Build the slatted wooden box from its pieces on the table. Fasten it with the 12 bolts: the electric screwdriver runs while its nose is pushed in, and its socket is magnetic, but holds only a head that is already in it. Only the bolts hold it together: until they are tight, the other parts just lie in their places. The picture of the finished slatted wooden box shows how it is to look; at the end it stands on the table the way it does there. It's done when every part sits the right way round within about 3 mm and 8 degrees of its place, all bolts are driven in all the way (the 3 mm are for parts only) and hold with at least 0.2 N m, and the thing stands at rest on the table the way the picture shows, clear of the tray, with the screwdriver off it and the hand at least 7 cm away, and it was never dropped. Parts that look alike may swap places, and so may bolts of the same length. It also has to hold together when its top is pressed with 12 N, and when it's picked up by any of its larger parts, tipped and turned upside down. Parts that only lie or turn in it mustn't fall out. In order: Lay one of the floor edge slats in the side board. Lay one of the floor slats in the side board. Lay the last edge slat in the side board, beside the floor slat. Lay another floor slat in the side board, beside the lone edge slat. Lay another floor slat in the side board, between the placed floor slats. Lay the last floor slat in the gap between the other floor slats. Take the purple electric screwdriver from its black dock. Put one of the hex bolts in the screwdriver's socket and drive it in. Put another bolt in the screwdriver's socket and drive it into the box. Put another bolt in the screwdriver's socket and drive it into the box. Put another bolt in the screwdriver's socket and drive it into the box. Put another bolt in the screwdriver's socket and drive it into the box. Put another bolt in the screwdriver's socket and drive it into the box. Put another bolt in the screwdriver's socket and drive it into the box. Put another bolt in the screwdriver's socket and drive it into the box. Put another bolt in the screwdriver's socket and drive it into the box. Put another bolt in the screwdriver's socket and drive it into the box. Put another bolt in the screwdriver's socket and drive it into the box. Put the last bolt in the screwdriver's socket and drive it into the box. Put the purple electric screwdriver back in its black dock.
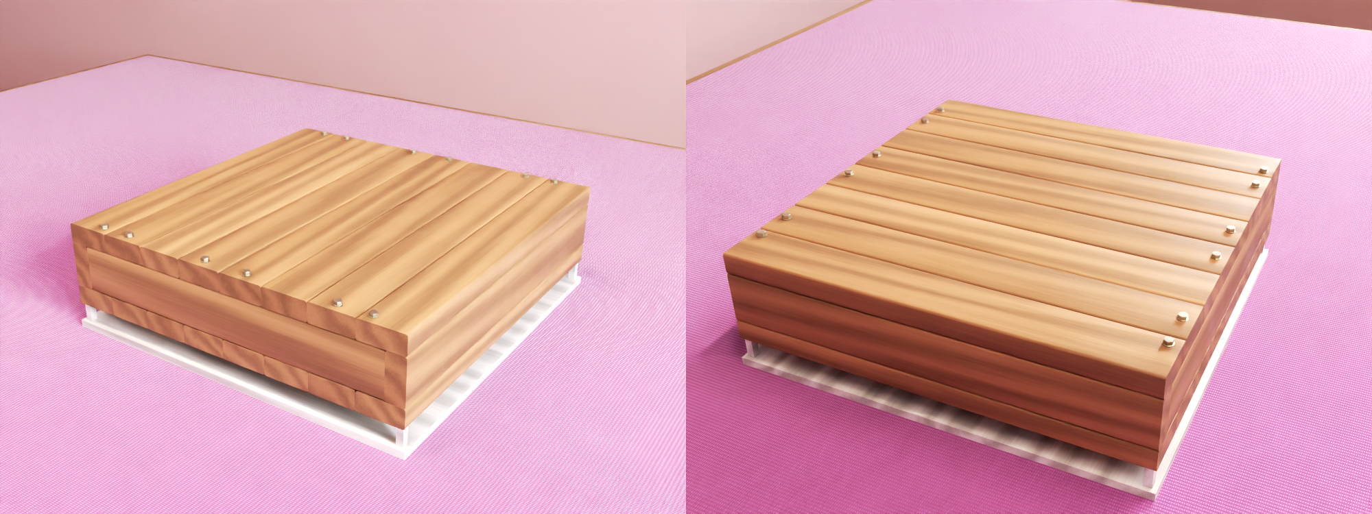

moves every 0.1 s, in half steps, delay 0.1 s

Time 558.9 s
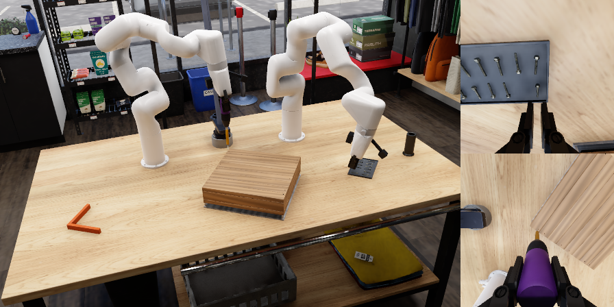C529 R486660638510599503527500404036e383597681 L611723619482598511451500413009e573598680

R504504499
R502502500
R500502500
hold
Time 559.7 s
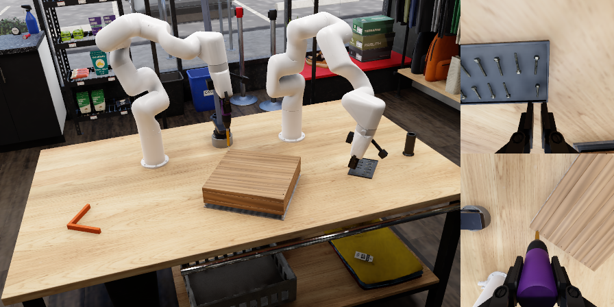C529 R487662638510599503527500404036e383597681 L611723619482598511451500413009e573598680

hold
hold
hold
hold
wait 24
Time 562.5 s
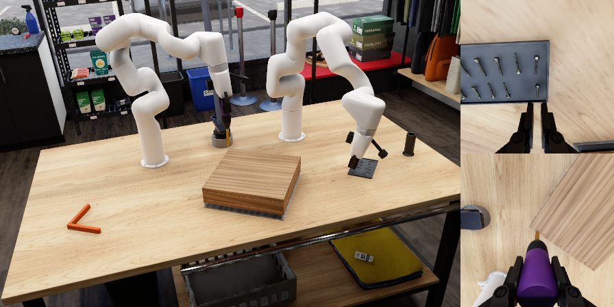C529 R486662638510599503527500404036e383597681 L611723619482598511451500413009e573598680

hold
hold
hold
hold
hold
hold
hold
hold
hold
hold
hold
hold
hold
hold
R500500500
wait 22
R500498498
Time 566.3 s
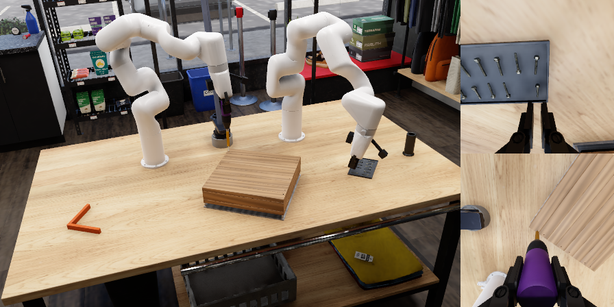C529 R486662638510599503527500404036e383597681 L611723619482598511451500413009e573598680

hold
hold
R500496498
hold
hold
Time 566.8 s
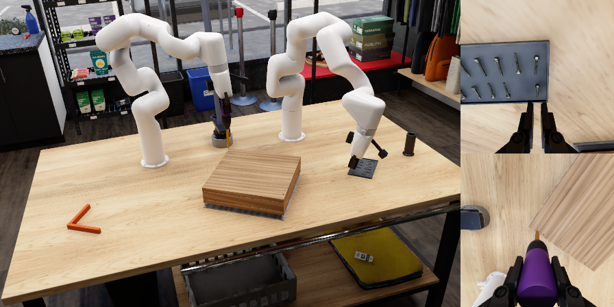C529 R486662638510599503527500404036e383597681 L611723619482598511451500413009e573598680

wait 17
R501498502
hold
hold
hold
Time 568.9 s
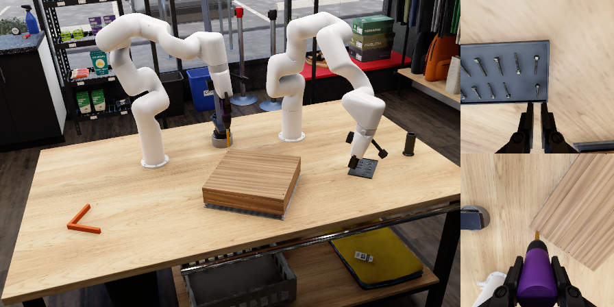C529 R487662638510599503527500404036e384596681 L611723619482598511451500413009e573598680

hold
hold
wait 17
R498498501
hold
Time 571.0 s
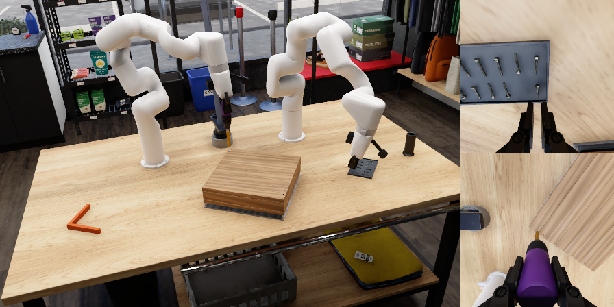C529 R487662638510599503527500404036e384596681 L611723619482598511451500413009e573598680

hold
hold
hold
hold
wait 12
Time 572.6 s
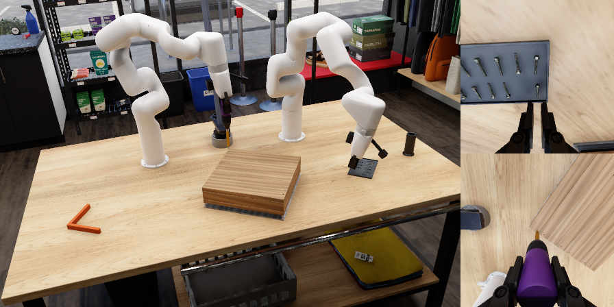C529 R486662638510599503527500404036e383597681 L611723619482598511451500413009e573598680

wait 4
R500496498
hold
hold
R500498498
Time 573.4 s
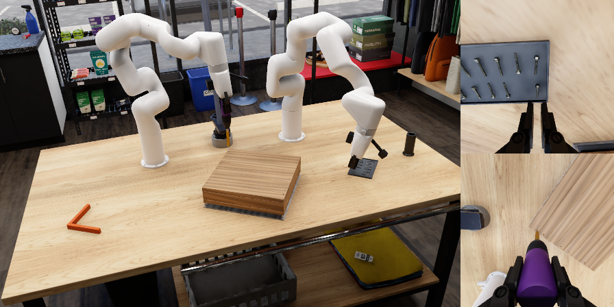C529 R486662638510599503527500404036e383597681 L611723619482598511451500413009e573598680

hold
hold
R500498500
hold
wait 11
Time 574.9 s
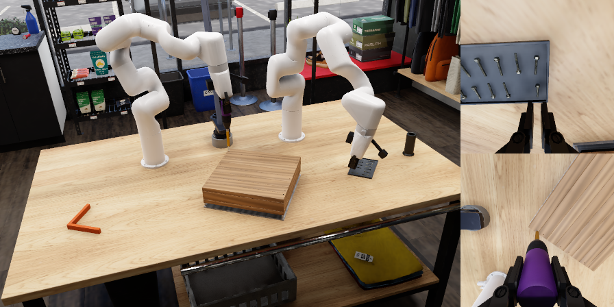C529 R486662638510599503527500404036e384596681 L611723619482598511451500413009e573598680

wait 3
R500500500
R500504500
R500510500
R500512500
R500512500
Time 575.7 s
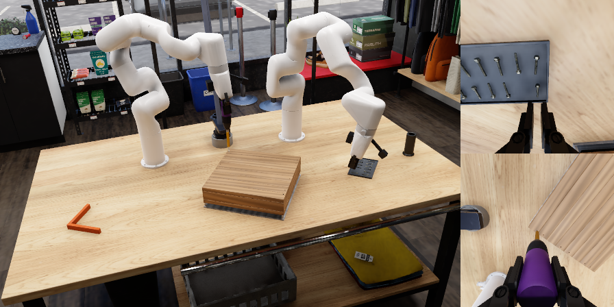C529 R486663638510599503527500404036e384596681 L611723619482598511451500413009e573598680

R498514501
R498512501
R500508500
R502498499
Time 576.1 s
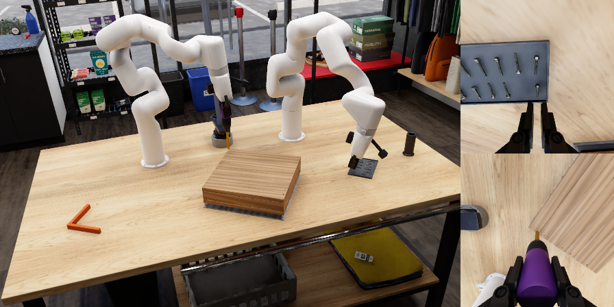C529 R486666638510599503527500404036e384596681 L611723619482598511451500413009e573598680

R500504500
R498506500
R498510501
R498510501
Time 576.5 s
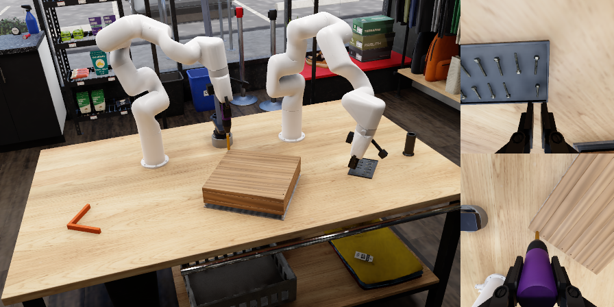C529 R486666638510599503527500404036e384596681 L611723619482598511451500413009e573598680

R498510500
R498512500
hold
hold
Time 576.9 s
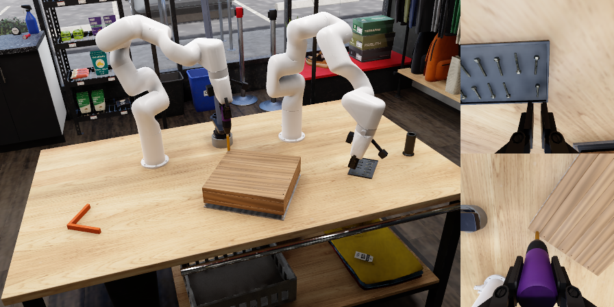C529 R486668638510599503527500404036e383596681 L611723619482598511451500413009e573598680

hold
hold
R498510500
R498512500
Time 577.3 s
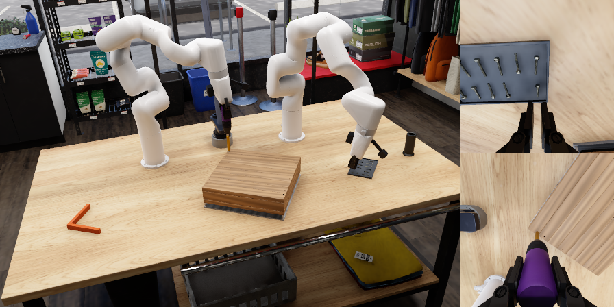C529 R486668638510599503527500404036e383597681 L611723619482598511451500413009e573598680

hold
hold
R498510501
R498512501
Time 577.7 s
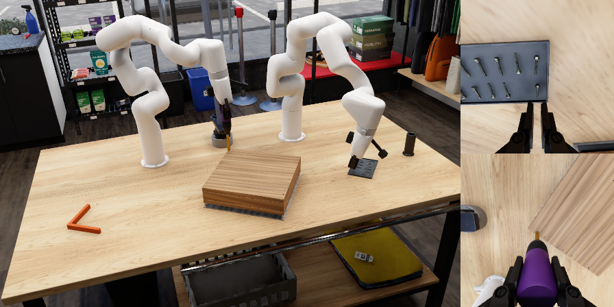C529 R486668638510599503527500404036e384596680 L611723619482598511451500413009e573598680

hold
hold
hold
R498512500
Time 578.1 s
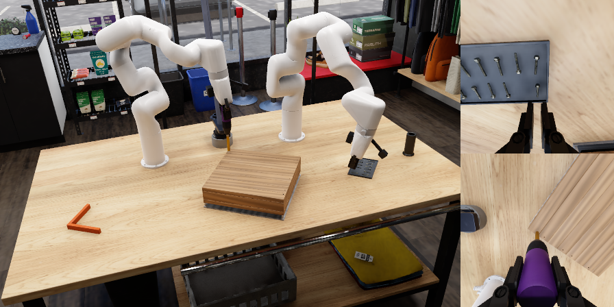C529 R486668638510599503527500404036e383597681 L611723619482598511451500413009e573598680

hold
hold
hold
hold
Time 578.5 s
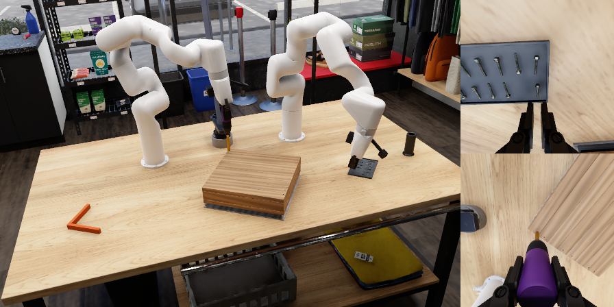C529 R486669638510599503527500404036e384596680 L611723619482598511451500413009e573598680

R498512500
hold
hold
R498512501
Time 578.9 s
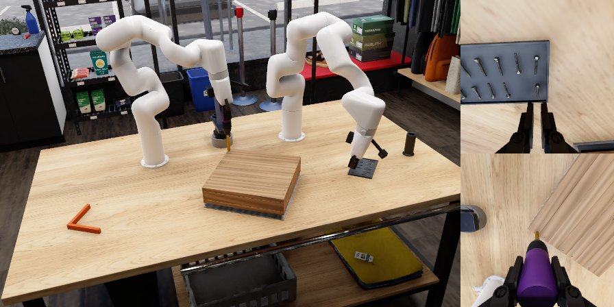C529 R486669638510599503527500404036e384596680 L611723619482598511451500413009e573598680

hold
hold
hold
hold
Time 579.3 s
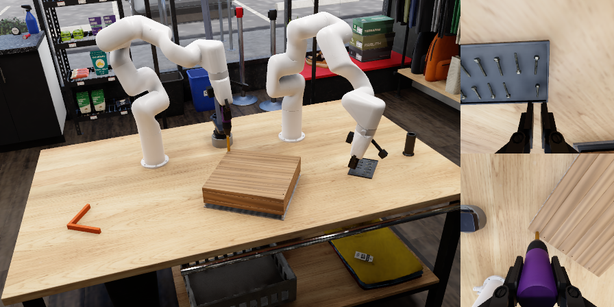C529 R486669638510599503527500404036e384596680 L611723619482598511451500413009e573598680

R498512500
hold
hold
hold
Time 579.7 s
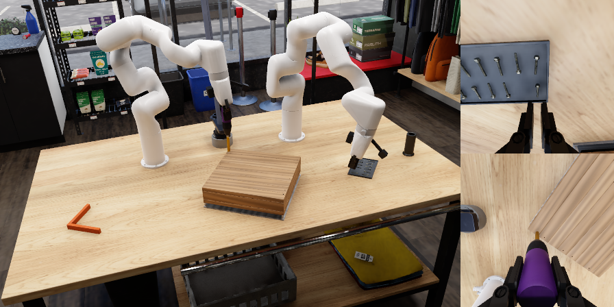C529 R486669638510599503527500404036e384596680 L611723619482598511451500413009e573598680

R498512501
hold
hold
R498512500
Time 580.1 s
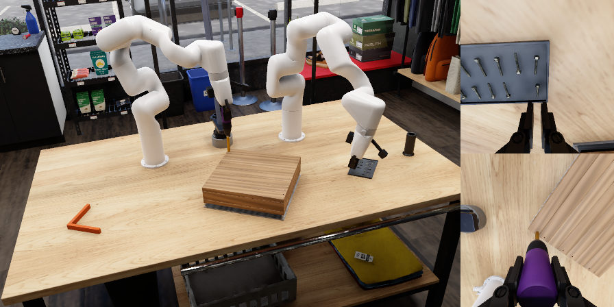C529 R486669638510599503527500404036e384596680 L611723619482598511451500413009e573598680

hold
hold
hold
hold
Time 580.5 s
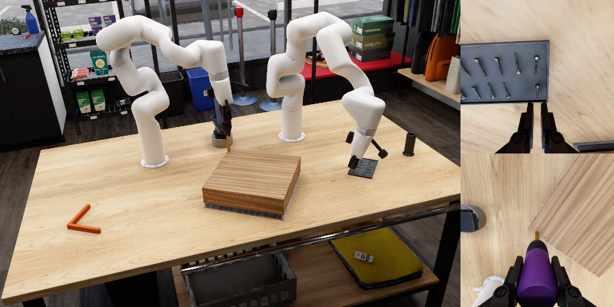C529 R486669638510599503527500404036e384596680 L611723619482598511451500413009e573598680

R498512501
hold
hold
L500502500498500500500
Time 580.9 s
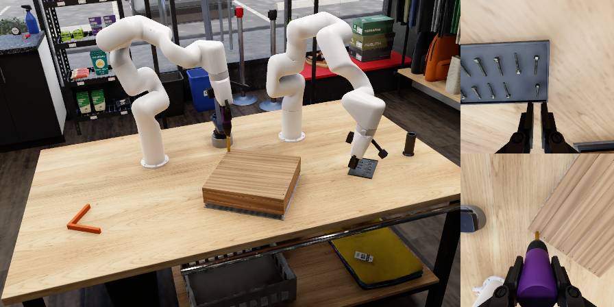C529 R486670638510599503527500404036e384596680 L611723619482598511451500413009e573598680

R498512500 L500504500496500501500
L502508500493500504500
L502510500488500507500
L502512500488500507500
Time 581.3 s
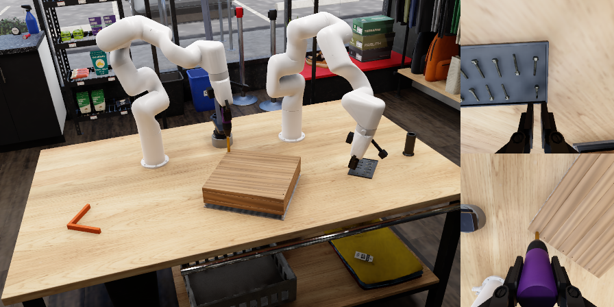C529 R486670638510599503527500404036e384596680 L611724618480598508451497413009e573598680

L500512500490500506500
L500512500493500502500
L500512502
L500512500
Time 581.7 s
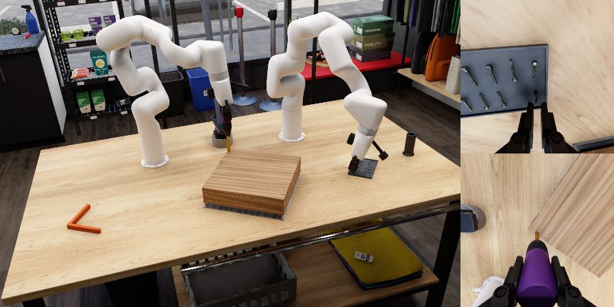C529 R486670638510599503527500404036e384596680 L612726619477597501451489413009e574599680

L500512500
L500512502
L501506502502500499500
L503504505509500496500
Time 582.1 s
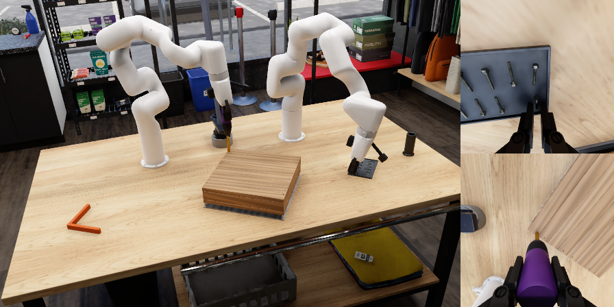C529 R486670638510599503527500404036e384596680 L612729619477597500451489413009e575599679

L503502505516500492500
L501504502517500490500
hold
hold
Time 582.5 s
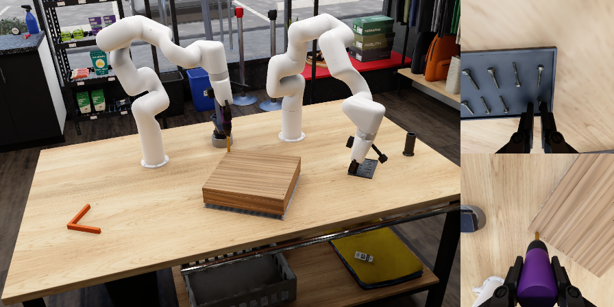C529 R486670638510599503527500404036e384596680 L612729619481598509451499413009e574600677

hold
hold
hold
hold
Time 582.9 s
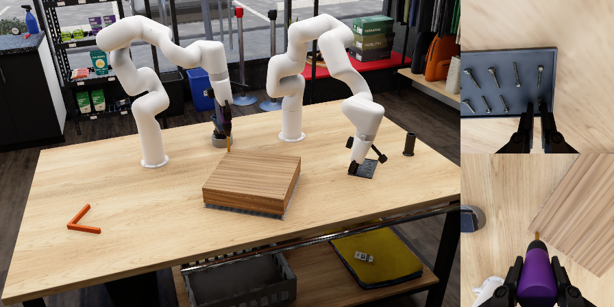C529 R486670638510599503527500404036e384596680 L612729619482598510451500413009e574600676

hold
hold
hold
hold
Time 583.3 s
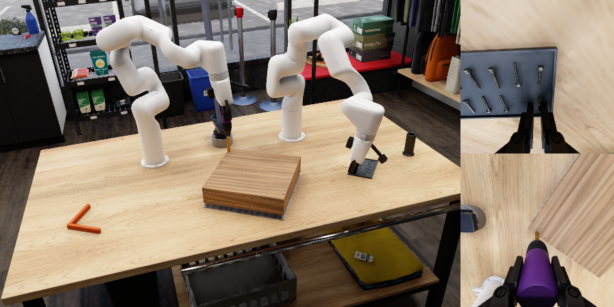C529 R486670638510599503527500404036e384596680 L612729619482598510451500413009e574600676

hold
hold
hold
L500504500
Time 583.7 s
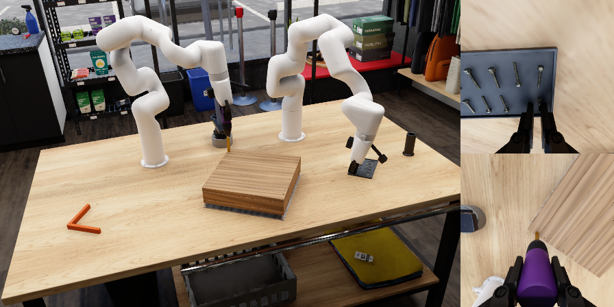C529 R486670638510599503527500404036e384596680 L612729619482598510451500413009e574600676

L500506500
L500500500
hold
hold
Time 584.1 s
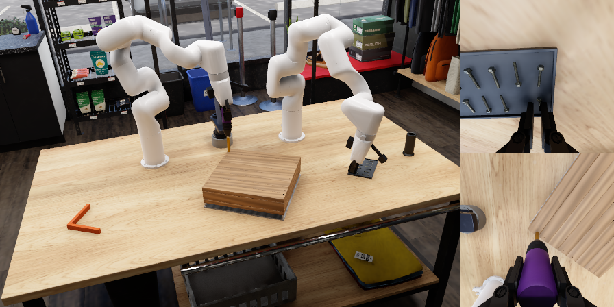C529 R486670638510599503527500404036e384596680 L612729619482598510451500413009e574600676

hold
hold
hold
hold
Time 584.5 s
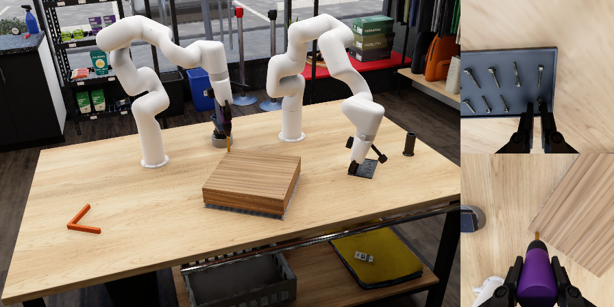C529 R486670638510599503527500404036e384596680 L612729619482598510451500413009e574600676

hold
hold
hold
L500500500500500500495
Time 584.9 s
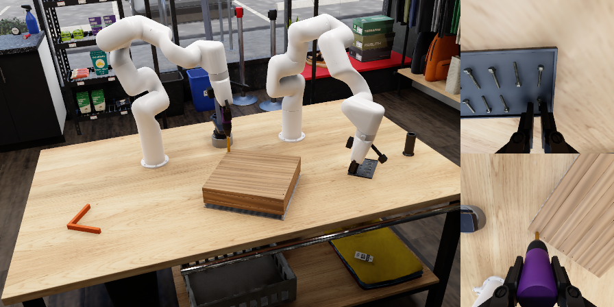C529 R486670638510599503527500404036e384596680 L612729619482598510451500413009e574600676

R496504501 L500500500500500500495
R496492501 L500500500500500500495
R498478500
R500464498
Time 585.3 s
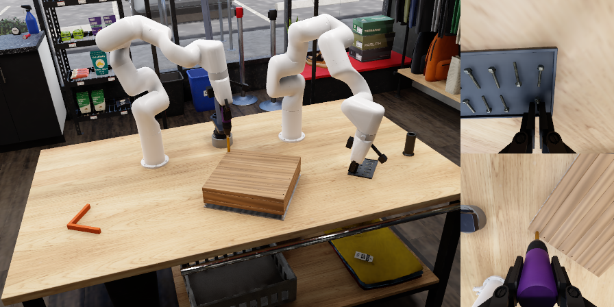C529 R486669638511599503527500404036e383597681 L612729619482598510451500413003e574600676

R502456499
R500464500
R500480502
hold
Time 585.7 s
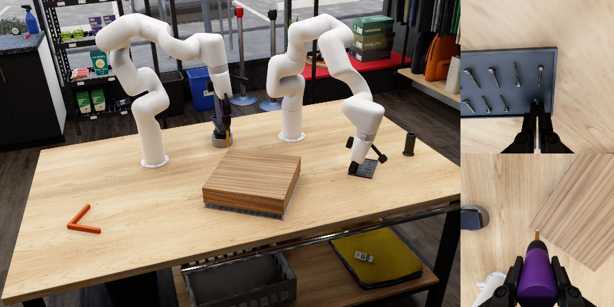C529 R486662638510599503527500404036e383597681 L612729619482598510451500413002e574600676

hold
hold
hold
hold
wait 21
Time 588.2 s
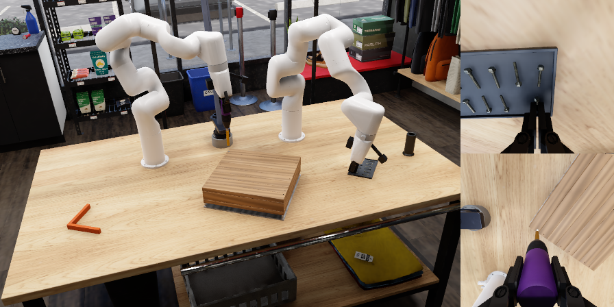C529 R486661638510599503527500404036e383597681 L612729619482598510451500413002e574600676

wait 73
R501498496 L500496500
R506496483500500498500 L500484500
R514494466501502496500 L499466498500502502500
R522490446502502492500 L489448495497510505500
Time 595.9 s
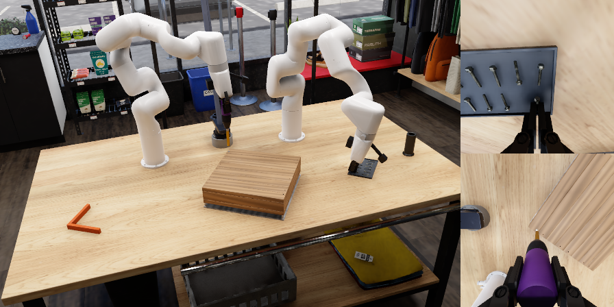C529 R487661637510599503527500404036e384596680 L612728619482598510451500413002e574600677

R528488429502502490500 L477434492492520508500
R536484412501504486500 L461422484486534513500
R543486410501504486500 L451422480483544518500
R546482404501504486500 L447422474481550520500
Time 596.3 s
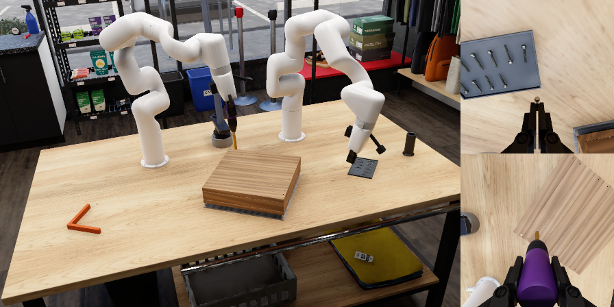C529 R493659623517598504525500403036e391594675 L608715618478597507439492421002e571596686

R549480401502504484500 L444430476480550522500
R548482405502502484500 L440440475478550521500
R544484412501502486500 L441456479476548521500
R539484417501504488500 L438466476474550520500
